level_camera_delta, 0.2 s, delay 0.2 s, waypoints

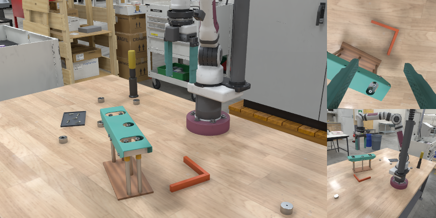R 42 281 970, 0 100 1, 67 1 -74, 80. Camera 600, -1 36 93, 100 2 0

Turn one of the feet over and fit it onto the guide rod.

R490500505500500500464
